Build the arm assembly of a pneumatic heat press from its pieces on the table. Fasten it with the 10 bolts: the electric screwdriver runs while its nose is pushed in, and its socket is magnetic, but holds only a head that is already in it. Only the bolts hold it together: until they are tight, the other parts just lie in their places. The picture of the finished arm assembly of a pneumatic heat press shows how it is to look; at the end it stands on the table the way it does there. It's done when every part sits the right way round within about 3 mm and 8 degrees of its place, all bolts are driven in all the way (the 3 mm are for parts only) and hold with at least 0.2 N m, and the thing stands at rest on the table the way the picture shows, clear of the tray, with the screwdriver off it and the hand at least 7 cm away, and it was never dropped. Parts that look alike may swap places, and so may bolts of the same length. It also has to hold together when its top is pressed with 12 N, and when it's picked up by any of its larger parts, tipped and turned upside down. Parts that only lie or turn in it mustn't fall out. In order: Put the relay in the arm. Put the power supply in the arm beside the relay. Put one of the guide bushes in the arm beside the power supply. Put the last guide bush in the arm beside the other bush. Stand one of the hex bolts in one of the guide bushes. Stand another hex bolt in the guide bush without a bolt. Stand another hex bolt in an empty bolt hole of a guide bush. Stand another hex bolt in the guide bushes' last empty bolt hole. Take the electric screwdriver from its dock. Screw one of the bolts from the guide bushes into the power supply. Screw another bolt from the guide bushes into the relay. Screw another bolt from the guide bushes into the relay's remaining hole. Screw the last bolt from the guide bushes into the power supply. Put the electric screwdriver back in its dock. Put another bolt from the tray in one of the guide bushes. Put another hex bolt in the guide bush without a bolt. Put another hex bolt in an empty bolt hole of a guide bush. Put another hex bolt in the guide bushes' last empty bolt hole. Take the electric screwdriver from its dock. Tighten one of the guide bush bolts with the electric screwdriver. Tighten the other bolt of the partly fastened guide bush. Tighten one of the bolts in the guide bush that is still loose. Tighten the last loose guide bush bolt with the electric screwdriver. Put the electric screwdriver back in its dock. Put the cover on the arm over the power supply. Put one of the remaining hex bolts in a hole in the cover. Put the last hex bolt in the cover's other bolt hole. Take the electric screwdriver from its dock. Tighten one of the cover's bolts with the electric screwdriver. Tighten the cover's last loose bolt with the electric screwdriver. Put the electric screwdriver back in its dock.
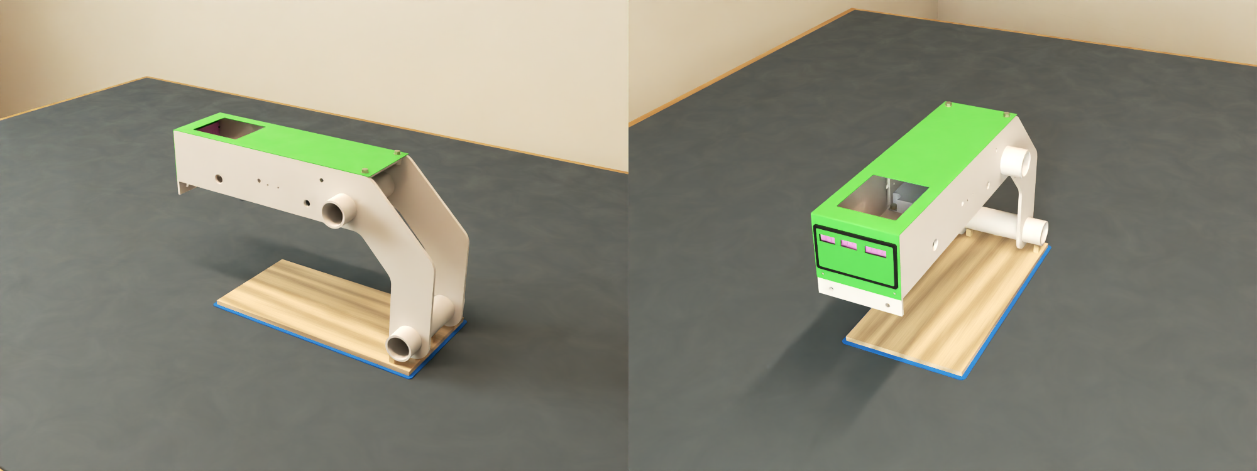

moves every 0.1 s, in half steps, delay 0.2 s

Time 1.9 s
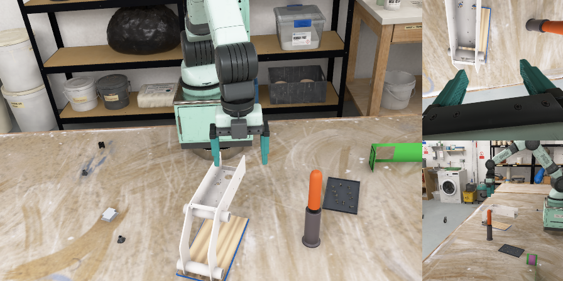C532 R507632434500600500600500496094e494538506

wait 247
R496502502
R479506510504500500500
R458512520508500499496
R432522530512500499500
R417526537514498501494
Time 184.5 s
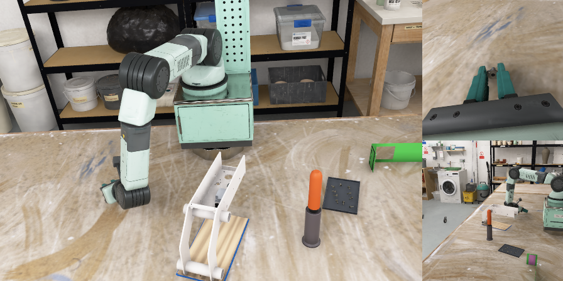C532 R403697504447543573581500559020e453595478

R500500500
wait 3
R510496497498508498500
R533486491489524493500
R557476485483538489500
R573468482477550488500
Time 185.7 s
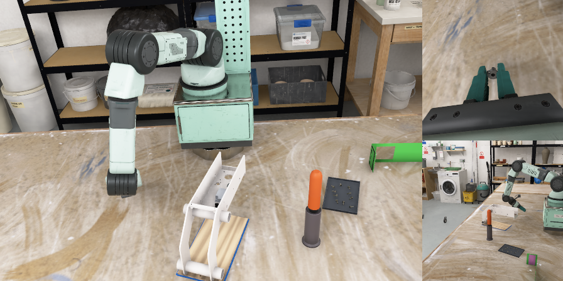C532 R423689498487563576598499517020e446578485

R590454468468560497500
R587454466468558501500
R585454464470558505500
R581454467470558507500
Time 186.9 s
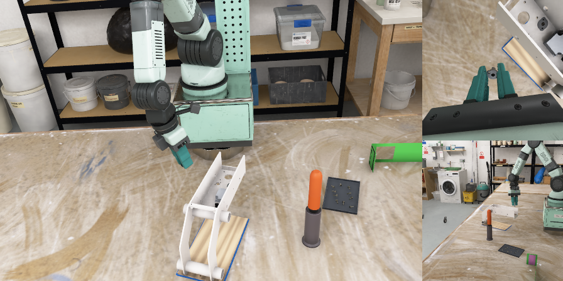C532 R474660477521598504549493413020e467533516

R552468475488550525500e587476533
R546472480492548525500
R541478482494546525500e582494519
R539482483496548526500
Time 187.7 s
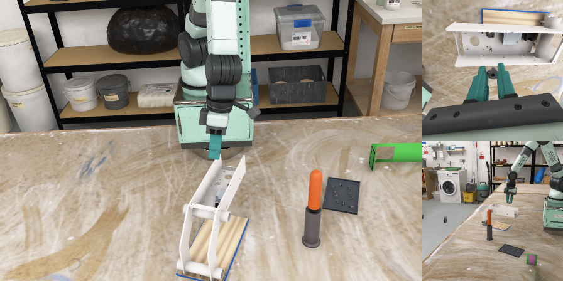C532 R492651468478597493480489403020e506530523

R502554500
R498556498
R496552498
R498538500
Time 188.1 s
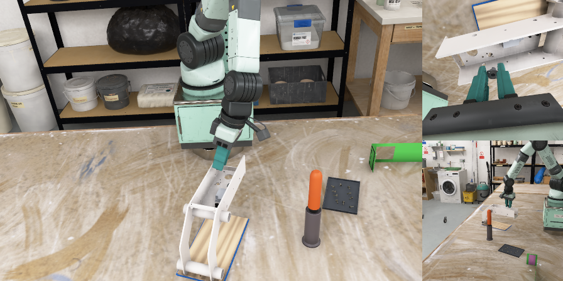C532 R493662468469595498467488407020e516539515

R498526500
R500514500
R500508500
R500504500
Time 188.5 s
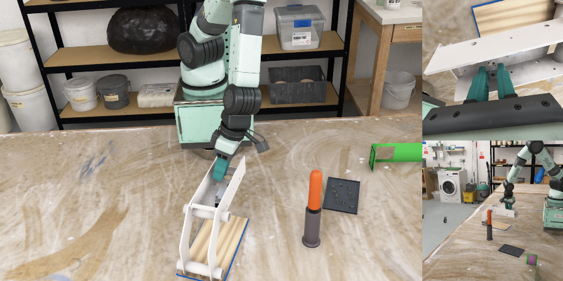C532 R493668467470595498467488406020e518542511

hold
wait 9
R500502500
R502506498498498500500
R502508498496496500500
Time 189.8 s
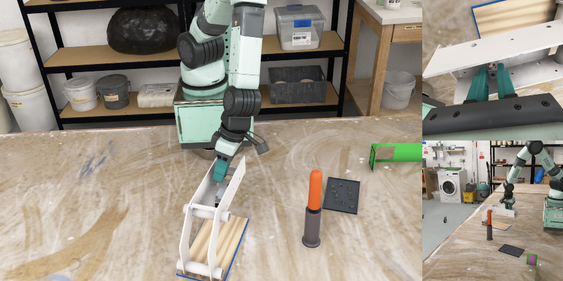C532 R493669467470595498467488406020e518543510

R500508500
R500506500
R500506500
hold
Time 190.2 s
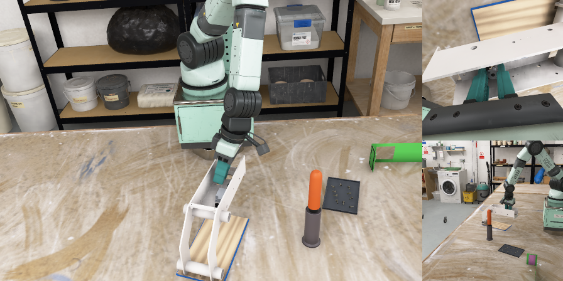C532 R493670467470595496469486406020e519544510

hold
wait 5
R500502500
hold
R500502500
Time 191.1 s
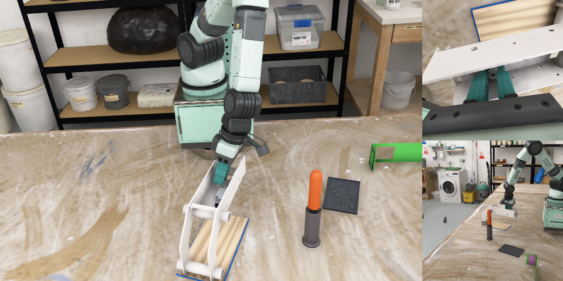C532 R493671467470595496469486406020e519544509

R500502500
R502502500
R502502500
R500502502500500498500
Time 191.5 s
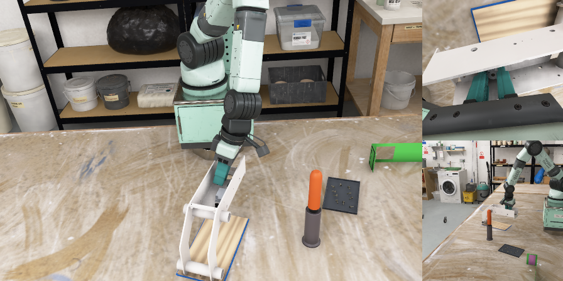C532 R493671467470595496469486406020e520544509

R500502502503500494500
R500502500505500490500
R500502500507500485500
R498502500509500483500
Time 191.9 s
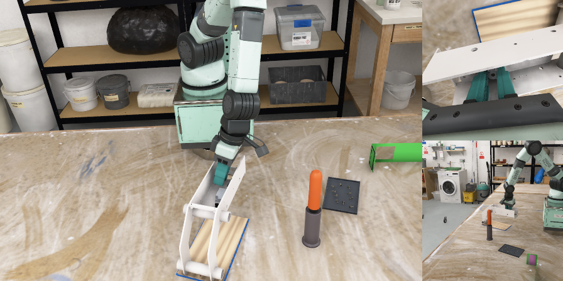C532 R493671467473596498468489406020e516544508

R498502500507500485500
R498502500507500487500
R498500498505500490500
R496500498503500492500
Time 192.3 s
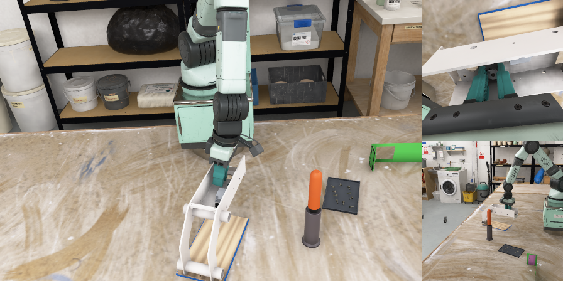C532 R493672467485599503467497406020e505542505

R496500500502500496500
hold
R498500500500500500500
hold
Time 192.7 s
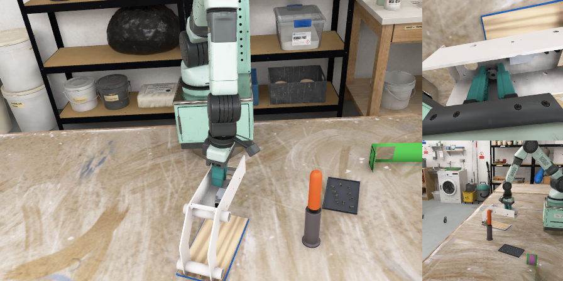C532 R493672467489599504467500405020e501542504

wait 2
R498502498
R498504498
R498504498
R498506500
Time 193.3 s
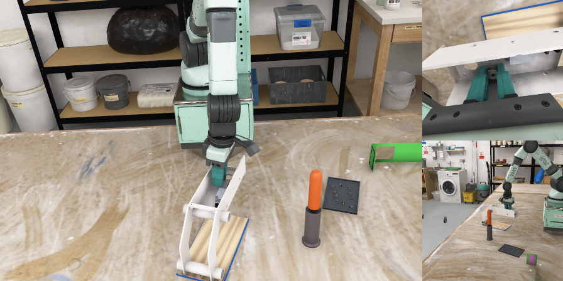C532 R493672467489599505467501405020e501542503

R498506500
R498506500
R498506498
R500500500500500500500
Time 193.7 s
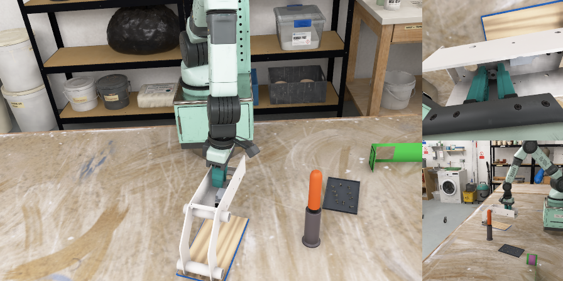C532 R493673467489599504467501405020e501543503

hold
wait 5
R498500498500500500514
R498500498500500500506
hold
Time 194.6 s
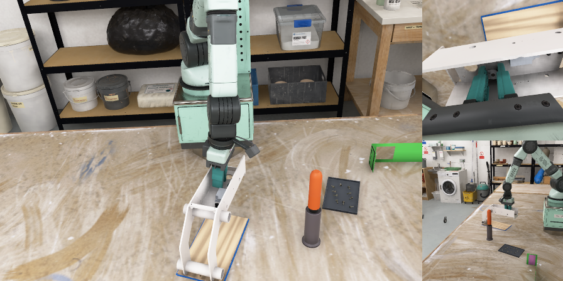C532 R493673467489599504468501405020e501543503

hold
R500494500
R500480502
R500468502
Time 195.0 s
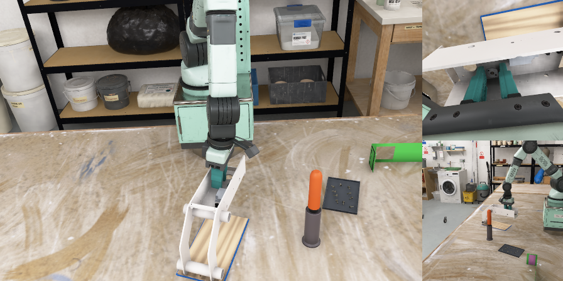C532 R492673467489599504467501405026e501542503

R500464500
R498472500
R498484500
R500496500
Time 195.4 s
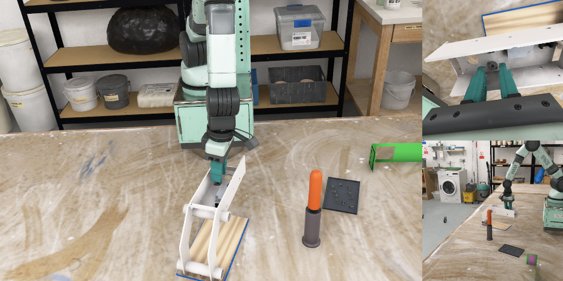C532 R492666467489599504467500405026e500538508

hold
hold
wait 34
R500482500
R500458500500500500506
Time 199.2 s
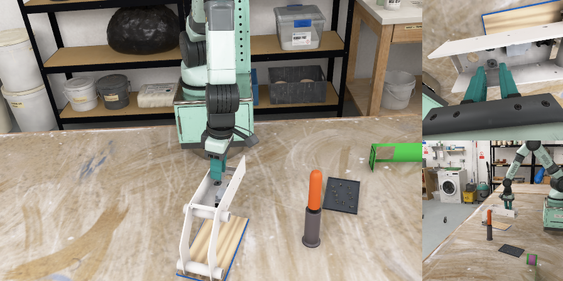C532 R492665467489599504467501405026e500538508

R512444499500486500500
R528444504500468500514
R555464507500452498500
R579490513500442496507
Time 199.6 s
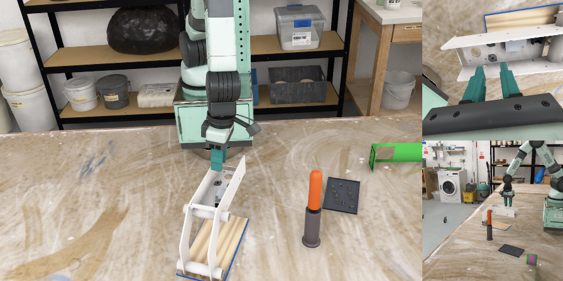C532 R495655467489599503478500402040e499532516

R596512516500438496500
R600520517502440496507
R600524519502444496500
R602528519502446496507
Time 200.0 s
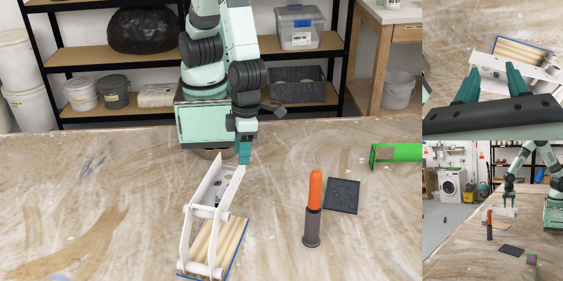C532 R514656470491600499522501403054e504532518

R604530519502446496500
R602532519502448496506
R602534519502448498500
R600536517502448498507e542534478
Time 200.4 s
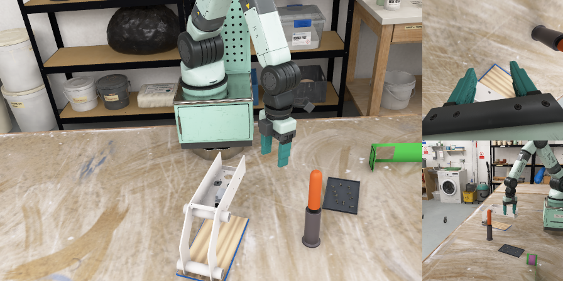C532 R536662475495600497559501419067e513537515

R598538518502448496500
R600540519502448496507
R598542520502448498500
R596544520502446498507
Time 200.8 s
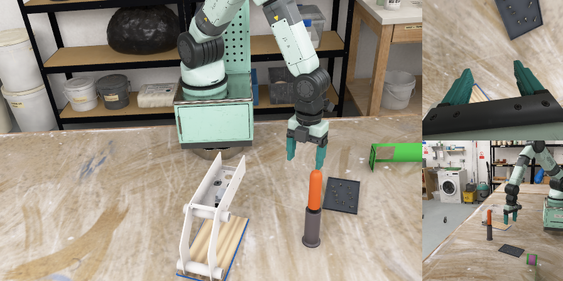C532 R558670478497600497585501448081e523545511

R592550520504444498500
R586552519504444498504
R569550514502452498500
R549544510502460498500
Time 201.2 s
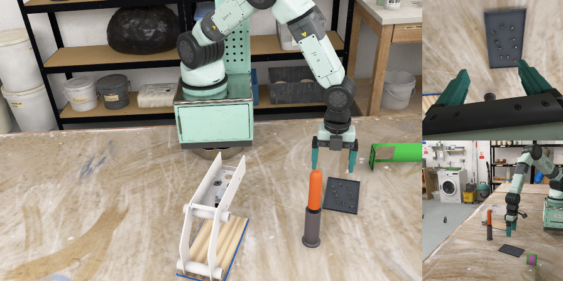C532 R577680483499600499599501486092e534557506

R529532506502472500500
R516520505500482500500
R510510503500490500500
R504506502500494500500
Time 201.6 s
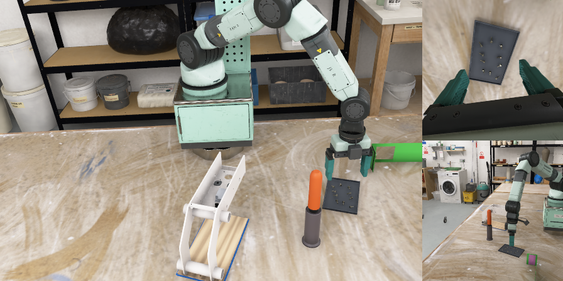C532 R585688484500600500600500509092e538565504

hold
R500502500
hold
hold
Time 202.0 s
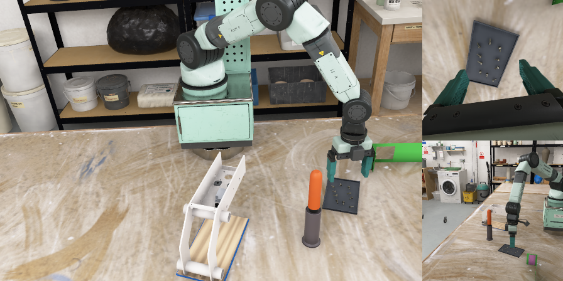C532 R586689485500600500599500512092e539566504

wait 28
R500500500502500500488
R499502506514504501500
R497506516532510503470e463540445
R498508522549514504500
R498506526556516501466
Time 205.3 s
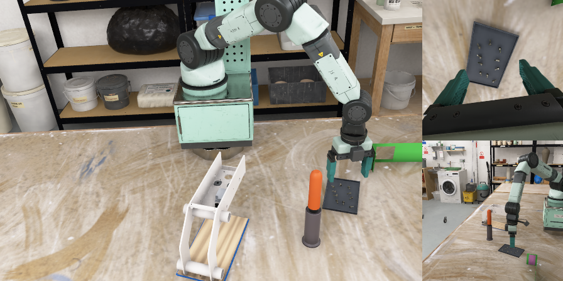C532 R586689485499600507600500510084e535570498

R498502528560516499500
R498502528560518499477
R498504528562518497500
R500504526560516495495
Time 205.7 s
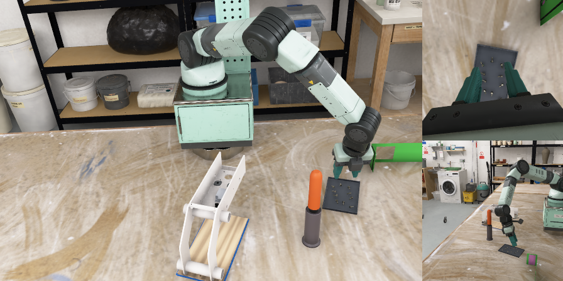C532 R585690491501588547600500498036e526587485

R500516518544512496500
R499532510520506498500
R500532504506502499500
R500522500
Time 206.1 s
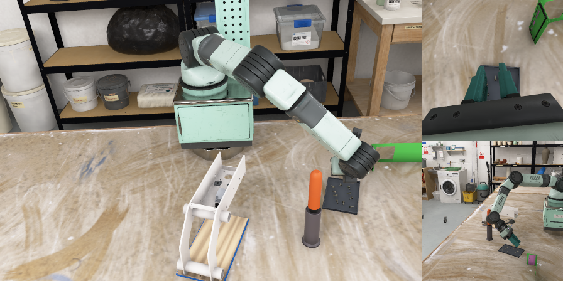C532 R585692496510566574599500487024e522603479

R500514500
R500508498
R500504500
R500502500
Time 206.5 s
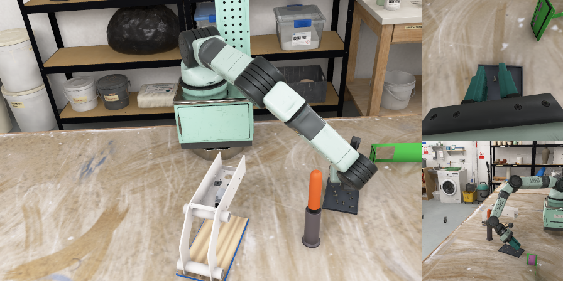C532 R585697496510565575599500487024e523607480

hold
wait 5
R500500500500500500486
R500504500500496500500
R500508500500492500500
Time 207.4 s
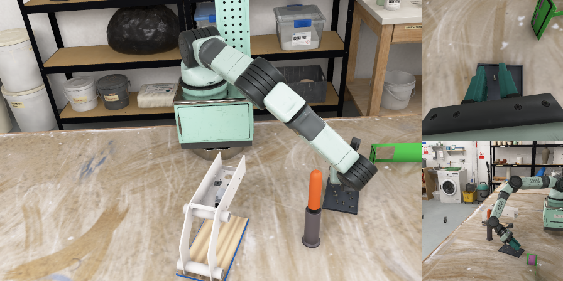C532 R585697496510566575599500487024e523607480

R500512500500494500500
R500512500
R500510500
R502510500
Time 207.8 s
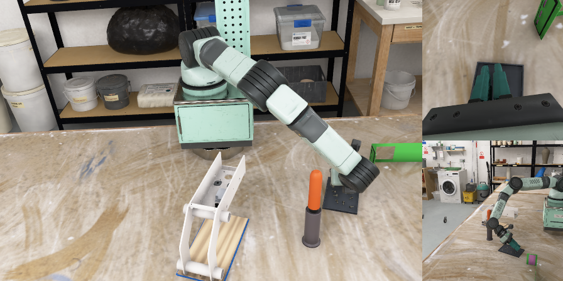C532 R585699496507565575600500491010e525609480

R502508500
R500506502
R498506500
R498506500
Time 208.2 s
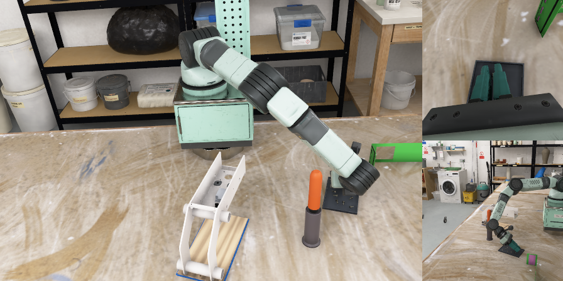C532 R585701496507565575600500491010e525611481

R500506500
hold
R500500500
hold
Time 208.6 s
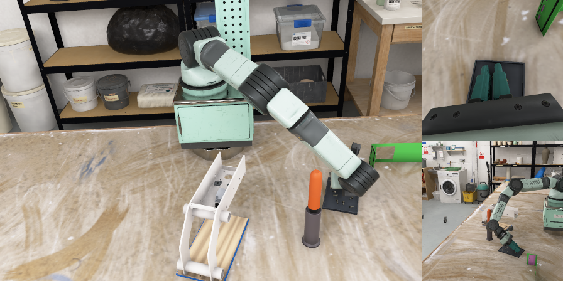C532 R585701496507565575600500491010e525611481

hold
hold
hold
hold
R500500500500500500490
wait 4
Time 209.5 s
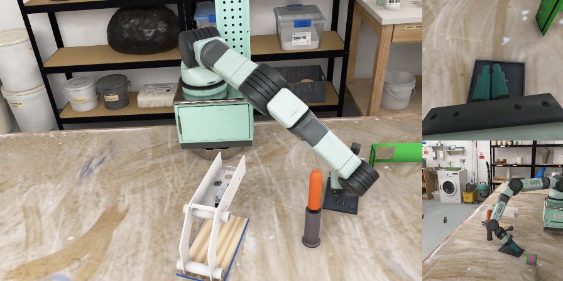C532 R585701496507565575600500491006e525611481

R500494500
R500484500
R500478500
R500476500
R500482500
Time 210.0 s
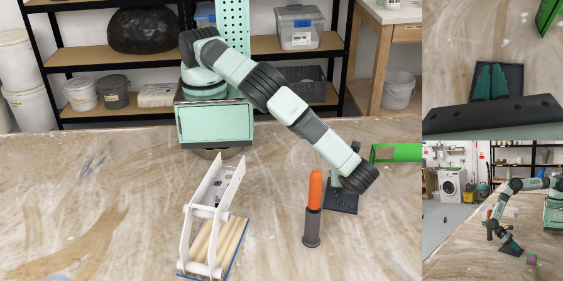C532 R585699496507566575600500491006e525609480

hold
hold
hold
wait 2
R500498500500498500500
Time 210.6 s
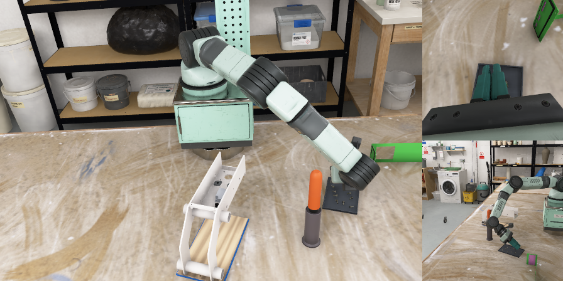C532 R585697496507565575600500491006e524607480

R488484495494490501500
R473466490484482501500
R450452482476472500500
R430446476474466498500
R419442471472464496500
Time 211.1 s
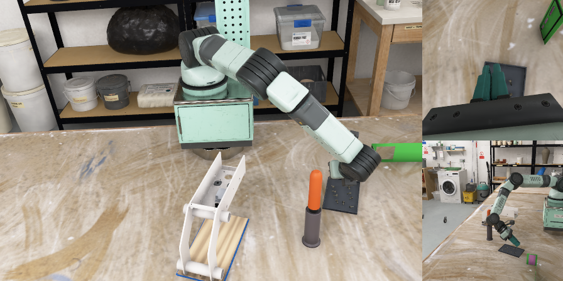C532 R579690494498573568600500503006e523596481

R415444469474464496500
R411446470473466494500
R411450470475468492500e442408521
R411450470475466492500
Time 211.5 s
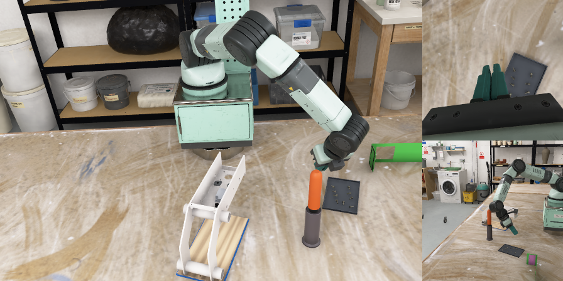C532 R561679488486585550596499529006e515574484

R411452470477466490500
R409452468477468488500
R411456470479468488500
R411456470479466486500
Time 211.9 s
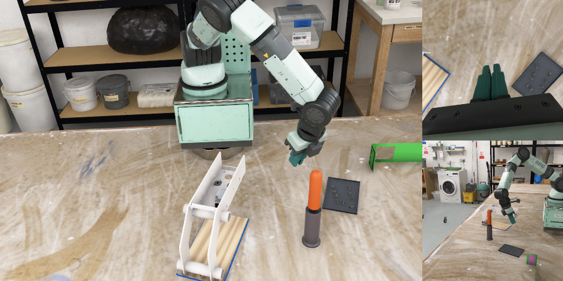C532 R542668481483594530586499551006e501555491

R413458469479466484500e420438549
R409458468478466482500
R409462468480466480500
R409466468480462478500
